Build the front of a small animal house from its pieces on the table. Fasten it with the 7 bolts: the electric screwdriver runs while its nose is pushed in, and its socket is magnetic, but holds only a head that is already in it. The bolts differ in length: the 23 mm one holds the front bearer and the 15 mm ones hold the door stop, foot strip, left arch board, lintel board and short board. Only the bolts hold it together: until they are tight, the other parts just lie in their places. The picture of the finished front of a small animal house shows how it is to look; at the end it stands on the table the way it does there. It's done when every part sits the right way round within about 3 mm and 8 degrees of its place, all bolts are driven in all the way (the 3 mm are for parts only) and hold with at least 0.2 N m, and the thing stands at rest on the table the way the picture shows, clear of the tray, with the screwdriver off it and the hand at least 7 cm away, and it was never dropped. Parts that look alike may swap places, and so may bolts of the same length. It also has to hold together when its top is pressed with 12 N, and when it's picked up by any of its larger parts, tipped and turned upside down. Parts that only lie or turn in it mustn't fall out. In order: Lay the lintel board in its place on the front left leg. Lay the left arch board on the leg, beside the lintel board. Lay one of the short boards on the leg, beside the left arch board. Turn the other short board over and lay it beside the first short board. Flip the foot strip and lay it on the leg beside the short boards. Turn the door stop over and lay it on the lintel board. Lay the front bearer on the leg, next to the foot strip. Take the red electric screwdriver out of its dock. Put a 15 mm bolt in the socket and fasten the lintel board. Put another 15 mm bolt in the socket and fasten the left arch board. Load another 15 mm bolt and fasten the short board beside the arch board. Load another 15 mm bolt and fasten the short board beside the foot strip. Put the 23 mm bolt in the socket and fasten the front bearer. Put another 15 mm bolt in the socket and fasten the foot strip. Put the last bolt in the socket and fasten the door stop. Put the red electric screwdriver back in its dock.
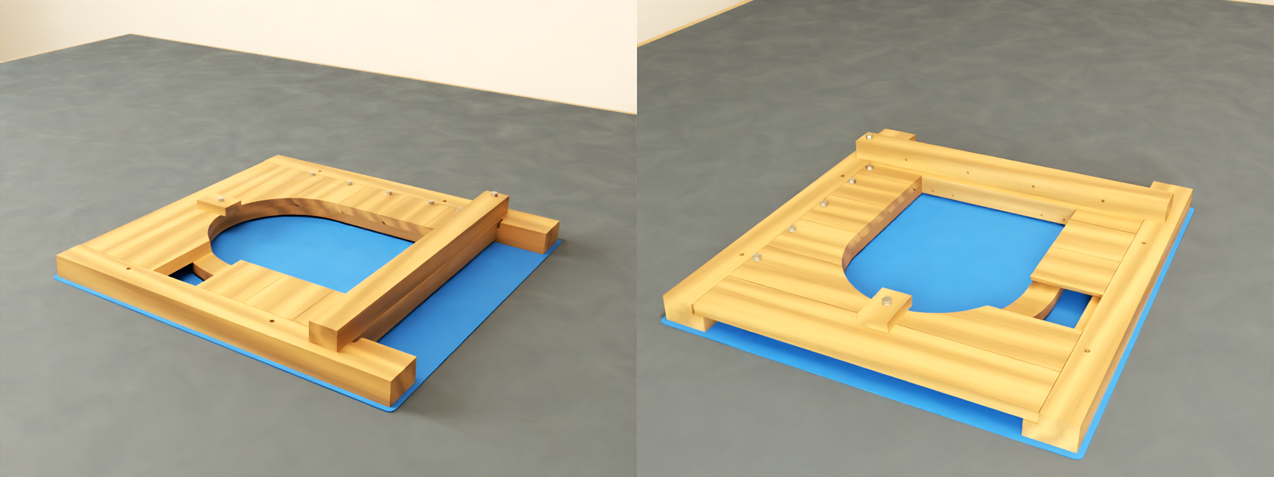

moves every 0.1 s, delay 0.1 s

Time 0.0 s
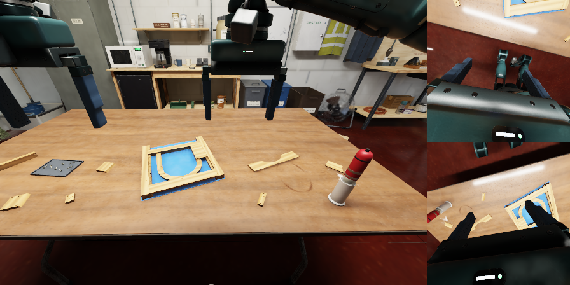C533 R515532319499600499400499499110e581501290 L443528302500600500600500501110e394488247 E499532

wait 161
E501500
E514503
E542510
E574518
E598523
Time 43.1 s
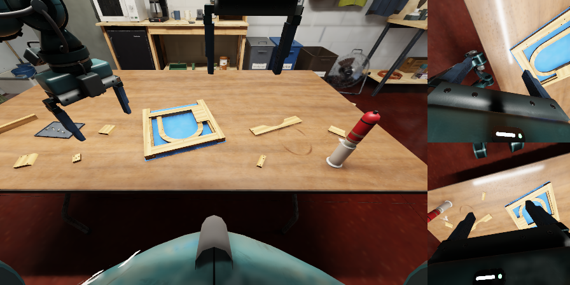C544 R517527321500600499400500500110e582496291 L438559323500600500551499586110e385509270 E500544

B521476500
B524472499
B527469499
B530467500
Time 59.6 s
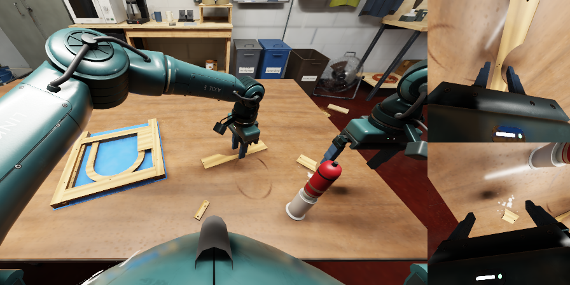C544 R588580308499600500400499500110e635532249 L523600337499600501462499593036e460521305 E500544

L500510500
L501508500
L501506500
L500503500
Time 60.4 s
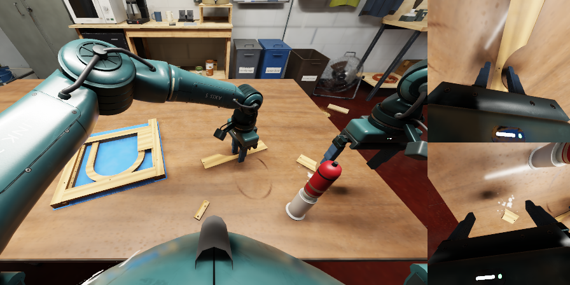C544 R588580308499600500400499500110e635532249 L524605337499600501462499593032e461524305 E500544

hold
L500500500500500500496
hold
L500500500500500500496
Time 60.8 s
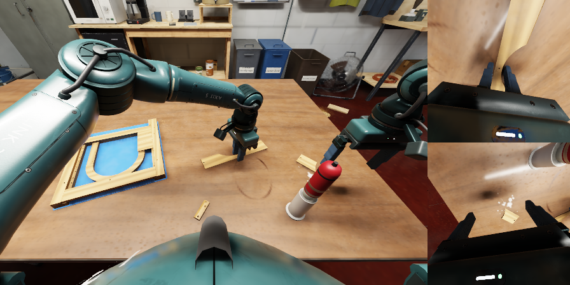C544 R588580308499600500400499500110e635532249 L524605337499600501462499593024e461524305 E500544

hold
L500500500500500500496
hold
L500500500500500500496
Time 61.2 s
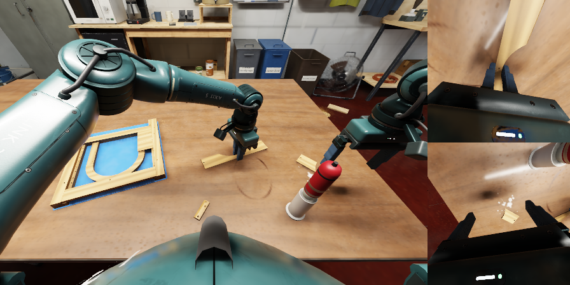C544 R588580308499600500400499500110e635532249 L524605337499600501462499593016e461524305 E500544

hold
L500500500500500500496
L500500500500500500505
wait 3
Le489522505
hold
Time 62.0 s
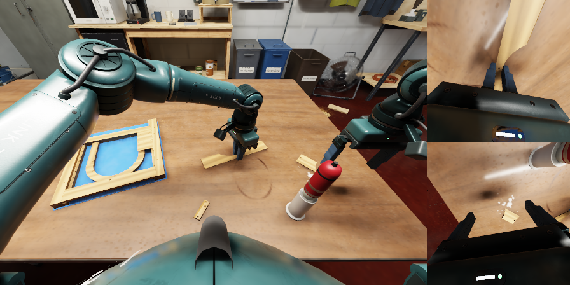C544 R588580308499600500400499500110e635532249 L524605337499600501462499593015e461524305 E500544

hold
hold
R500501500
hold
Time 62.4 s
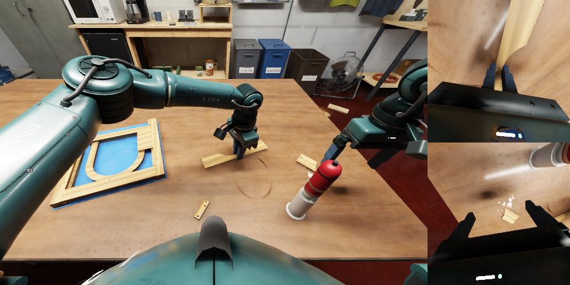C544 R588580308499600500400499500110e635532249 L524605337499600501462499593015e458529307 E500544

L500498500
L499494500
L499487500
L499481499
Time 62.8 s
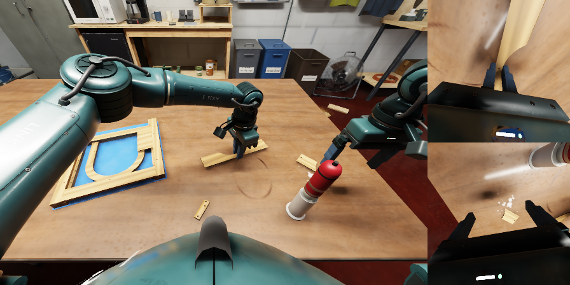C544 R588580308499600500400499500110e635532249 L523603337499600501462499593015e458528307 E500544

L495478498
L488478497
L477483495
L468489493
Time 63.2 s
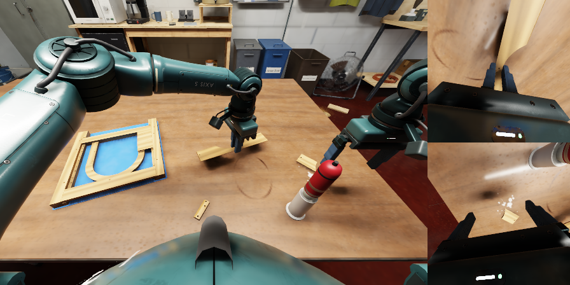C544 R588580308499600500400499500110e635532249 L520594336499600501462499593015e454523306 E500544

L461494492499501500500
L457497491
L455498490e456490492
L453499490500501500500
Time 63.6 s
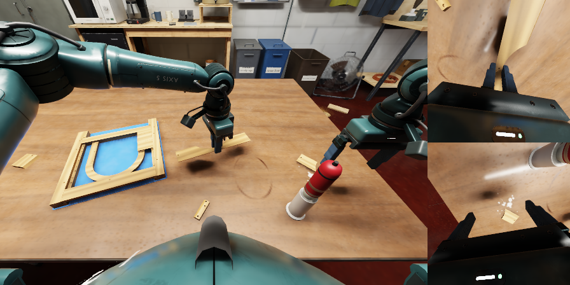C544 R588580308499600500400499500110e635532249 L502591332500600501463499593015e437519305 E500544

L453499490
R500500500 L454499490
L456499490499501501500
L456500490
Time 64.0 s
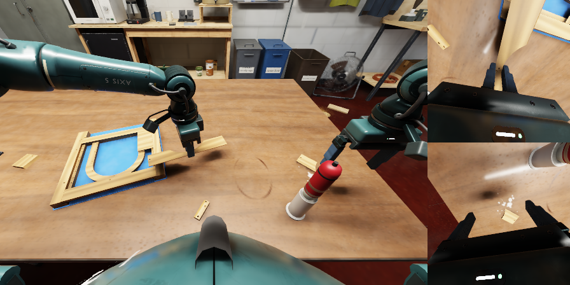C544 R588580308499600500400499500110e635532249 L482591328500600501464499593015e417516300 E500544

L456499490e463498478
L456498490500501500500
L456497490
L456498490
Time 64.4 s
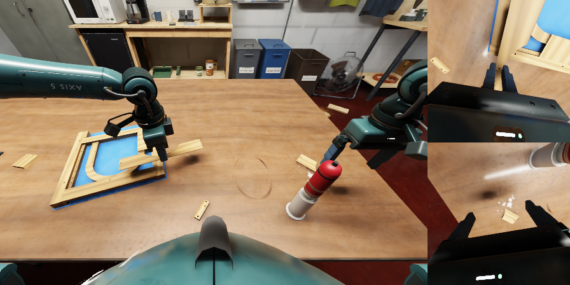C544 R588580308499600500400499500110e635532249 L463590323500600501466499594015e400516290 E500544

L455498490
L455497490500501501500e470505467
L456497490
L457498490
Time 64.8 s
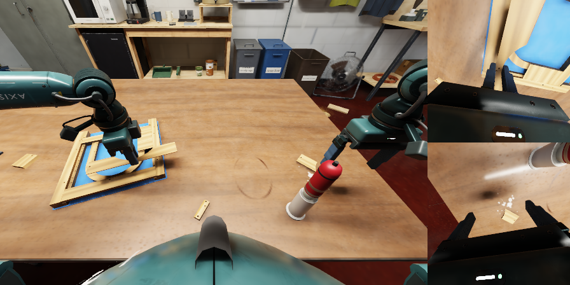C544 R588580308499600500400499500110e635532249 L443589319500600501467499594015e386519276 E500544

L463502492499501500500
L471507494
L481511497
L491514499
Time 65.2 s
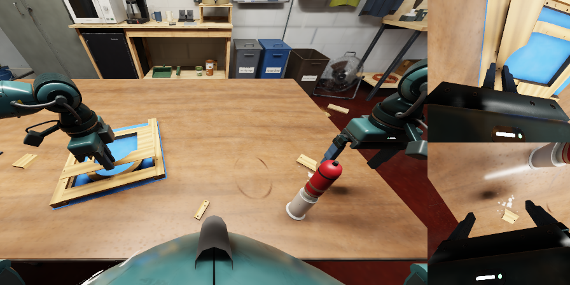C544 R588580308499600500400499500110e635532249 L428591316500600500467500595015e376524264 E500544

L497513499
L499509499
L500505500
hold
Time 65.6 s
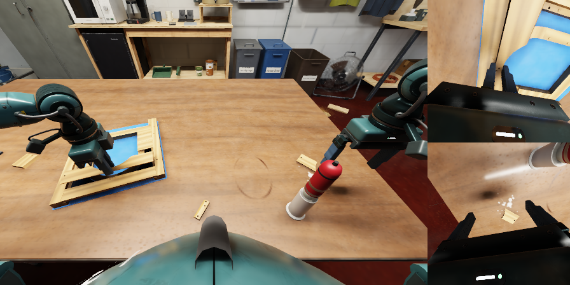C544 R588580308499600500400499500110e635532249 L427595315500600500468500595015e375526263 E500544

hold
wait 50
L500501500500500501500
L499504500500500502500
L498507499500500503500
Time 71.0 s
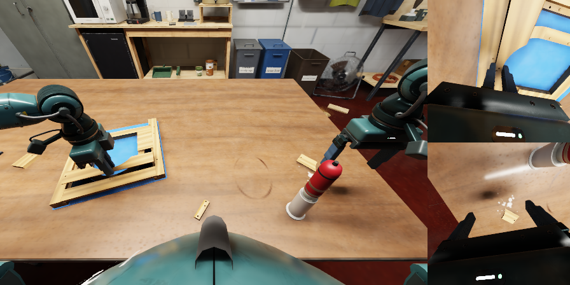C544 R588580308499600500400499500110e635532249 L427596315500600500467500595015e376526263 E500544

L498508500
L499507500500499502500
L500505501
L502503500500500500500
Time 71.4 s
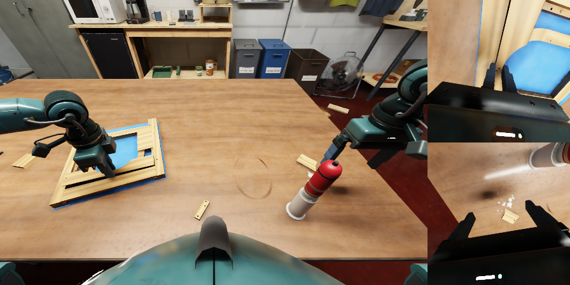C544 R588580308499600500400499500110e635532249 L426599315496600500467499594015e376527264 E500544

L502502500500500498500
L501502500501500497500
hold
L500501501501500499500
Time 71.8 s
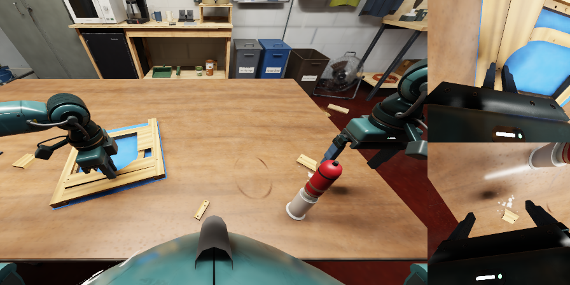C544 R588580308499600500400499500110e635532249 L427600315498600500467499594015e376527264 E500544

hold
L500501501501500499540
L500501501501500499540
L500502499500500499540
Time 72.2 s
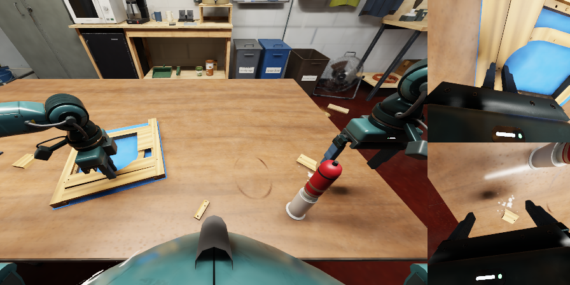C544 R588580308499600500400499500110e635532249 L427600316499600501467499594019e376528264 E500544

L500502499500500500540
hold
hold
hold
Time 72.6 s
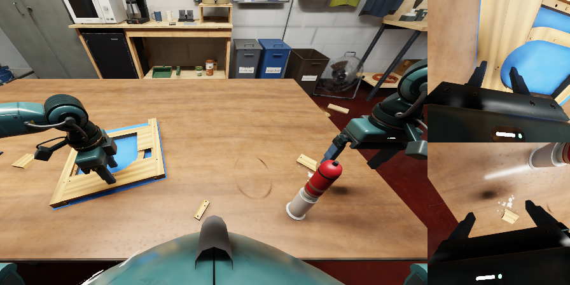C544 R588580308499600500400499500110e635532249 L427600316499600501467498594055e376528263 E500544

hold
L501500498
L502500495
L502500492
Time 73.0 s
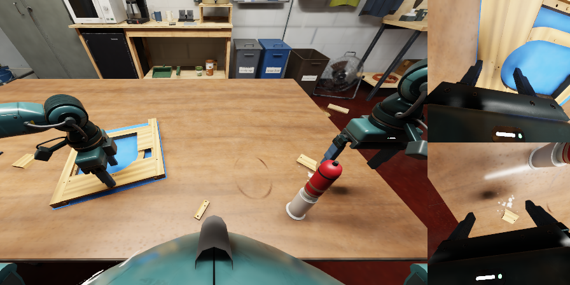C544 R588580308499600500400499500110e635532249 L427600315499600501467499594068e376528263 E500544

L503500488
L503501488
L502504492
L501505496
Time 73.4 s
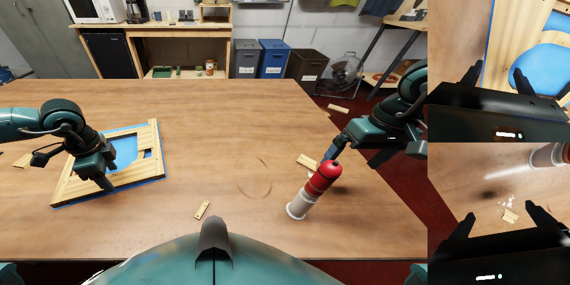C544 R588580308499600500400499500110e635532249 L428601311499600502467498594068e374529261 E500544

L501503498
L500501498
L500500498
hold
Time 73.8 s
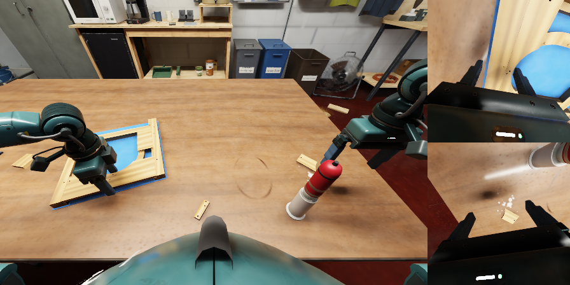C544 R588580308499600500400499500110e635532249 L428602309499600501467498594068e374529260 E500544

L501500499
hold
L501500498
hold
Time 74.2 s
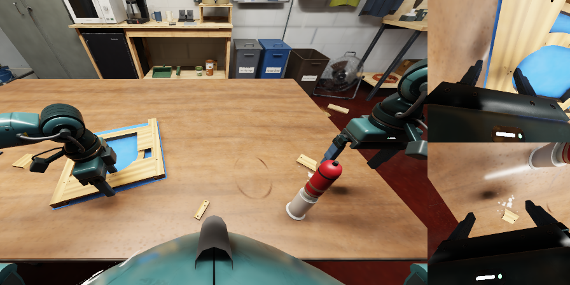C544 R588580308499600500400499500110e635532249 L429602309499600501467498594068e374529260 E500544

L501500498
hold
L500500500
L500500501
L499500502
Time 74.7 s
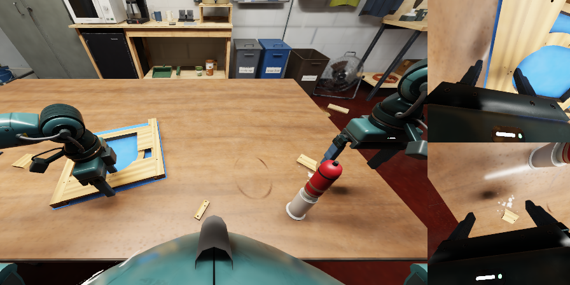C544 R588580308499600500400499500110e635532249 L429602309499600502467498594068e374529260 E500544

L499500503
hold
hold
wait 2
Le496565493
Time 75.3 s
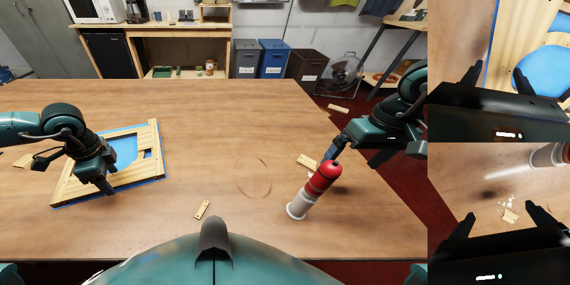C544 R588580308499600500400499500110e635532249 L428602310499600501467498594068e374529261 E500544

Re500498500
Le497547491
hold
hold
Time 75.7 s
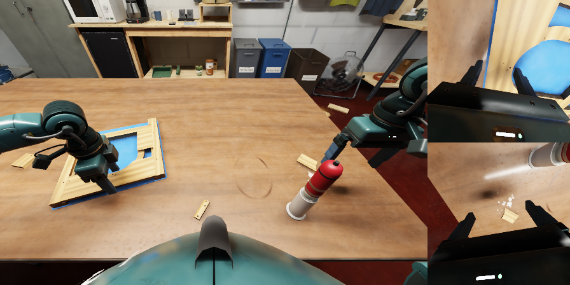C544 R588580308499600500400499500110e635532249 L430601310500600502468498595068e373542260 E500544

L498500501500500500500
hold
hold
hold
hold
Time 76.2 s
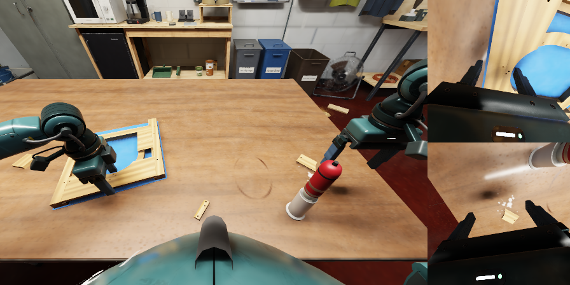C544 R588580308499600500400499500110e635532249 L428602310499600501467498594068e373546259 E500544

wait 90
R500500501500501500500
R499502504500504500500 L500498500
R498504510500508500490 L500494500
R498507516500513500500 L500489500
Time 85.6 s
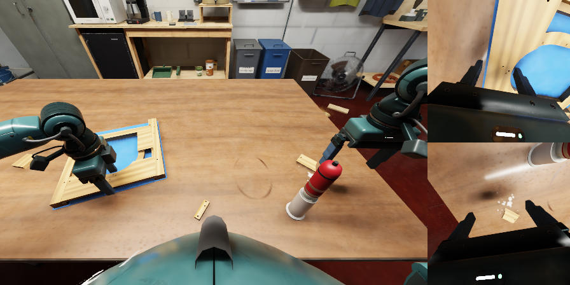C544 R587580309499600500400499505109e635532250 L428601310499600501467498594068e373546259 E500544

R497509522500519500486 L500486500
R495512527500524500500 L500482500
R494513530500526500490 L500479500
R494514531500526500500 L500479500
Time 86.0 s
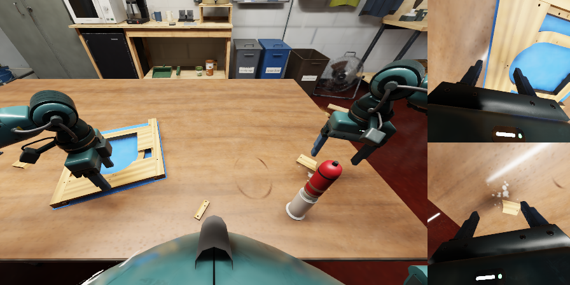C544 R586585319499600499406500535087e632530258 L428594310499600502467498594068e373544259 E500544

R495514529501525500492 L501479501
R496516524501522500500 L500482501
R497517518501516500500 L500485500
R498516511500510500500 L500489499
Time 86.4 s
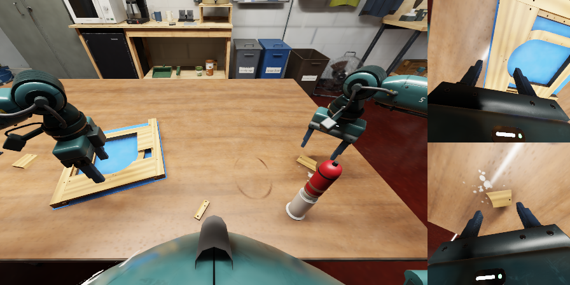C544 R584592331499600499424500565074e627530268 L428586310499600502467498594068e373542260 E500544

R499514506500505500500 L500493499
R500511502
R500507500
R500503499
